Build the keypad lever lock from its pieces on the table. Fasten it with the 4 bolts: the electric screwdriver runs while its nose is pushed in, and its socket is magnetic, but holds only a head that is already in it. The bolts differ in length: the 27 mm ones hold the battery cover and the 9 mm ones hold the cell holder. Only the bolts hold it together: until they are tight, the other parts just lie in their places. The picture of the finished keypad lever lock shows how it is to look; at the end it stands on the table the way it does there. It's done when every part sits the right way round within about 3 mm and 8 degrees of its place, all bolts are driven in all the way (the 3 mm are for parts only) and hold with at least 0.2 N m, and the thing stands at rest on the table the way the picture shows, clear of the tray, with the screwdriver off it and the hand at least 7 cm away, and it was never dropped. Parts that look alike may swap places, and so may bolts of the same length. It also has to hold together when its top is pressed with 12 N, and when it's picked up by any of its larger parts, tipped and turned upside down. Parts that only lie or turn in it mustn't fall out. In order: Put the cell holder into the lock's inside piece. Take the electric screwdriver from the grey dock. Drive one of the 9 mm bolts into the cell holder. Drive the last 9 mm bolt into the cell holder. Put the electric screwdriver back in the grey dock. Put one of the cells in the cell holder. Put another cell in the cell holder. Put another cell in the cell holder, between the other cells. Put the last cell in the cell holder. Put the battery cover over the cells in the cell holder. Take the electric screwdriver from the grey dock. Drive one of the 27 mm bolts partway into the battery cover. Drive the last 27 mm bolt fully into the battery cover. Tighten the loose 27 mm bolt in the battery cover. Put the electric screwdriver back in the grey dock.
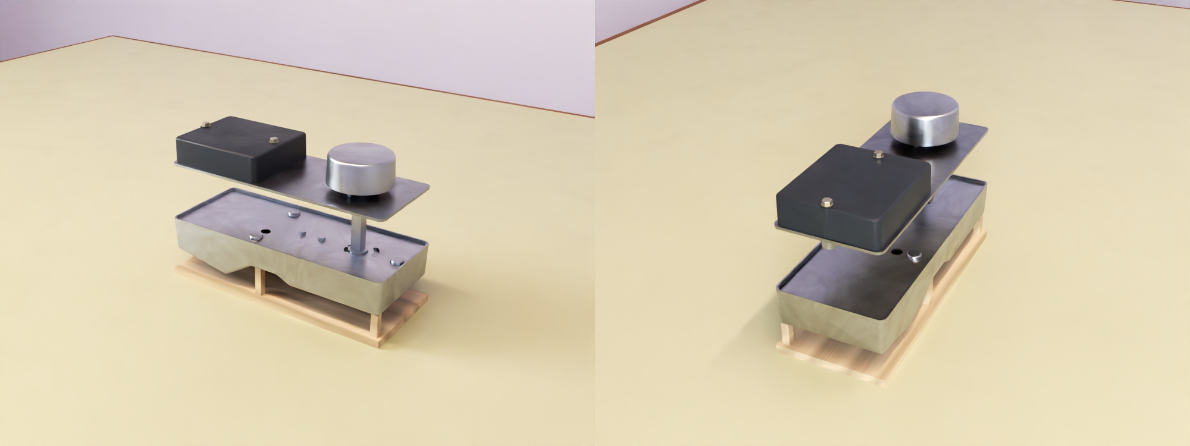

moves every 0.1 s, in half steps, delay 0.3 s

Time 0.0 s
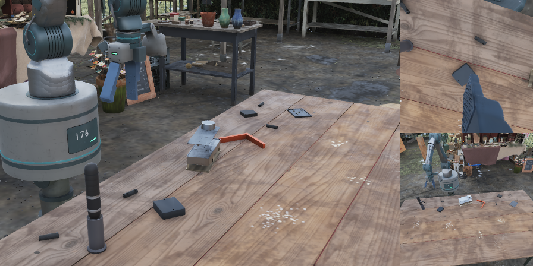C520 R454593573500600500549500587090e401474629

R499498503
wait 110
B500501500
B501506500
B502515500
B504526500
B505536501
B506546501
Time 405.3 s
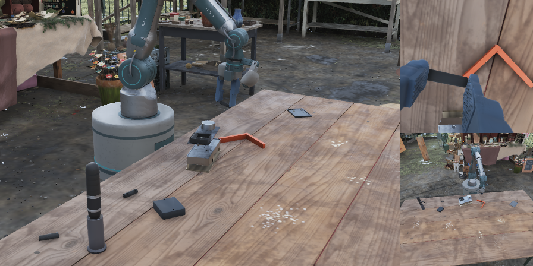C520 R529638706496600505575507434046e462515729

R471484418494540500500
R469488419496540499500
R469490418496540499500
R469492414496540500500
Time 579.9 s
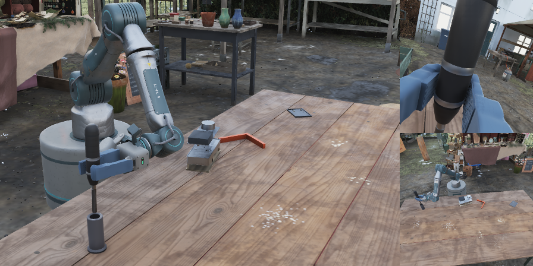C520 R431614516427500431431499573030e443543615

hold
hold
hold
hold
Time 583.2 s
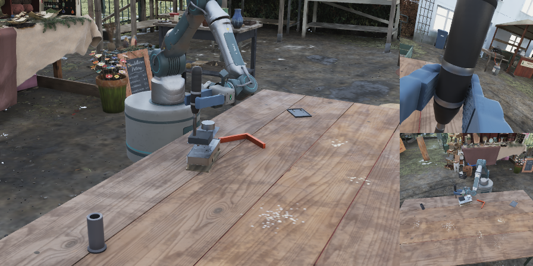C520 R491609625427500432432499573030e503541725

hold
hold
hold
hold
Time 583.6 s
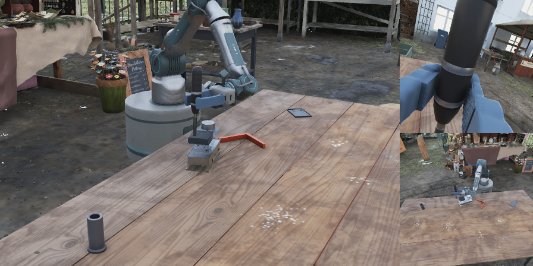C520 R491609625427500432432499573030e503541725

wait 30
R507486513500498497500
R519474527501494493500
R536460546503490489500
R548450560505486486500
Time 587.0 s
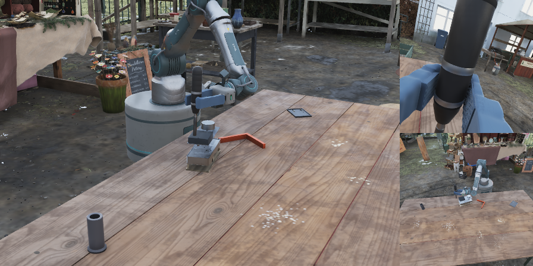C520 R491609625427500432432499573030e502540726

R556452568508482483500
R564458572508478480500
R568470576512476480500
R571476581512476481500
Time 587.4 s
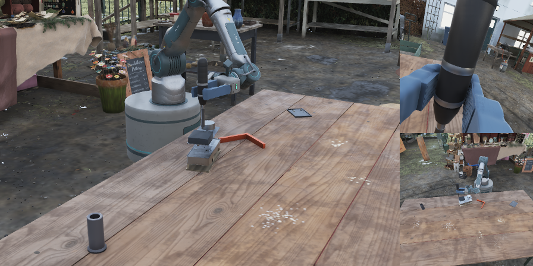C520 R499601634433507426426502567030e500530740

R572484583512476481500
R574490585513476481500
R574498584515474483500
R575506584515474484500
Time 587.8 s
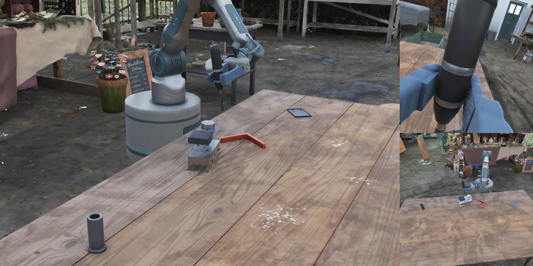C520 R513596649448521417417508555030e494520757

R573514585516472484500
R572518584518472487500
R572520585518472487500
R575520585519474488500
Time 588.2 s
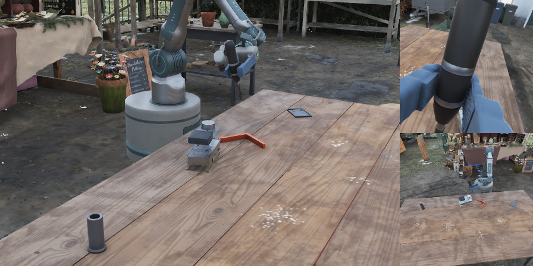C520 R530597668469536412409514538030e488515769

R574520585518474487500
R574518584519474488500
R570520585517474489500
R568526585518474490500
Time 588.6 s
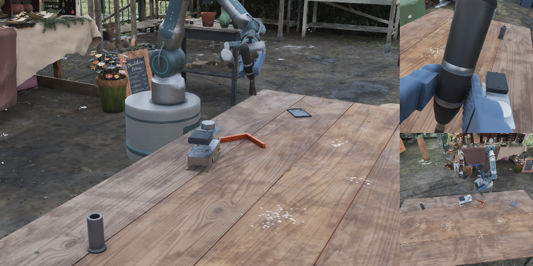C520 R543601683486547413405517524030e484513776

R567530583518476491500
R569530580520476491500
R569532580521476492500
R568534580519476491500
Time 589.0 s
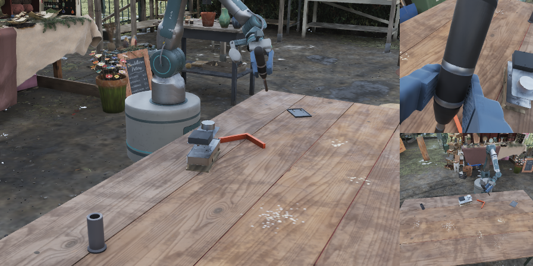C520 R557606700505558418403522510030e482513780

R567538582519478492500
R570542582520478494500
R569544580520480497500
R566546579520482498500
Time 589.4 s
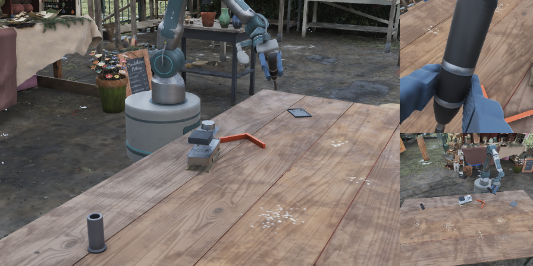C520 R571613716520567428404527497030e484513781

R561548579518482498500
R561552578518482499500
R559556576518484499500
R557560572518486500500
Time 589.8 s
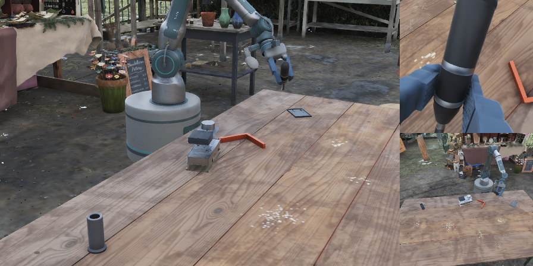C520 R585623733530575441405529489030e493515782

R554564569516486500500
R551568568516488500500
R547572569516488503500
R547574564516490503500
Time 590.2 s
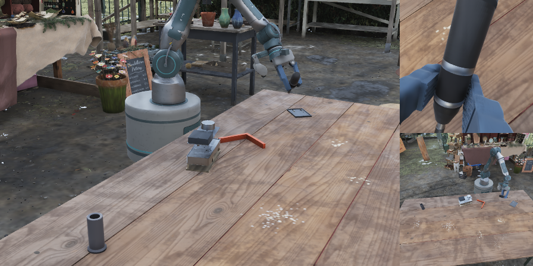C520 R598637749536582455407531482030e504519783

R545574558514490503500
R540574552512492501500
R528564539510494500500
R515550522
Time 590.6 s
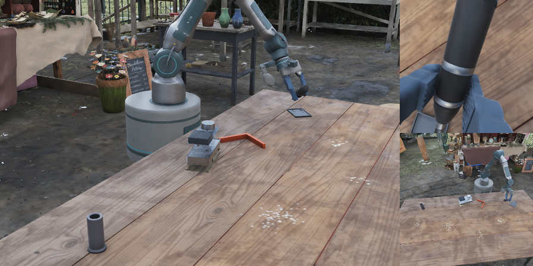C520 R607650761536586465407530479030e518527785

R506528508
hold
R498498499500498500500
hold
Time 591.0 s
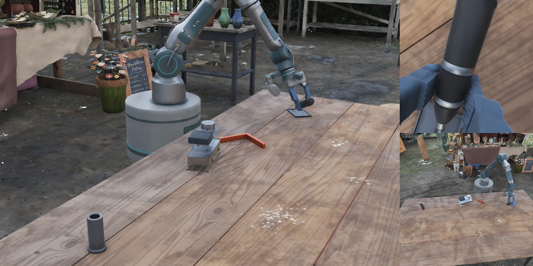C520 R612662768536588471408530477030e527533787

hold
hold
R496496499
hold
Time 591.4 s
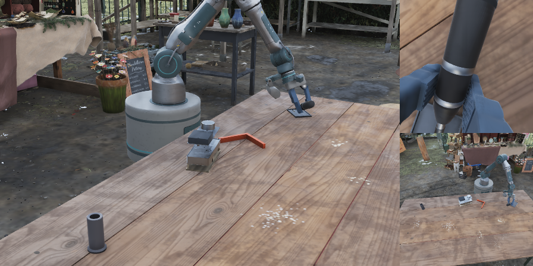C520 R612663768536589471408530476030e527533787

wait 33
R497498503501500498500
R496502507502498499500
R495504509504496499500
R494506507
R495506503
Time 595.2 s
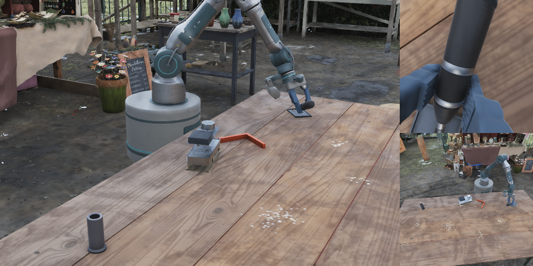C520 R612664768537589471408531476030e527533787

R496506501501500498500
R496502499
R496500499
R496500499
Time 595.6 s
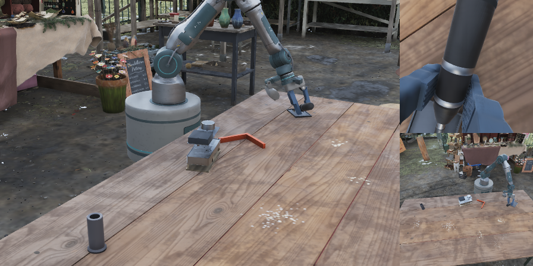C520 R611666769537589474408531476030e528534786

R496500499
R496500499
R498500499
R498500501
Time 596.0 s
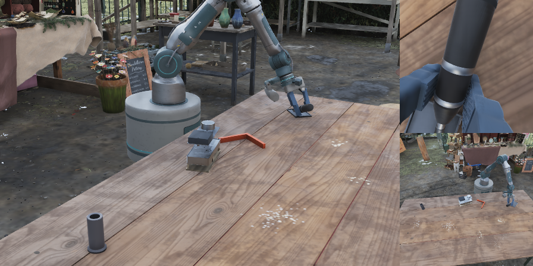C520 R611667769537589474408531476030e529534786

R498494499
hold
hold
hold
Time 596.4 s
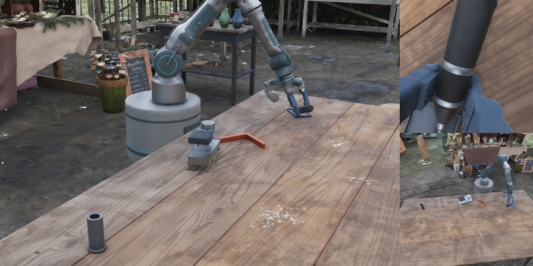C520 R611668769538589475408532476030e529534786

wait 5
R498496501
R499498504
R500498508498498499500
R499496510
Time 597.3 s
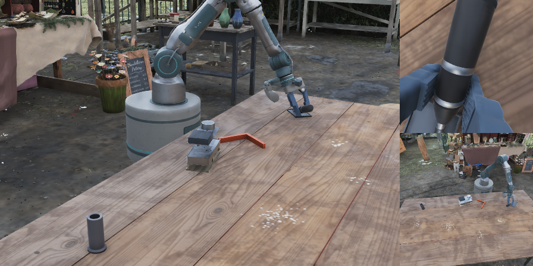C520 R611668769537589474408532476030e529534786

R497494510
R498496508
R496496505
hold
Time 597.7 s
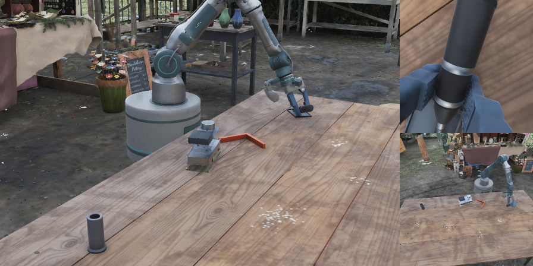C520 R611668771538589474408532475030e529534787

hold
hold
hold
hold
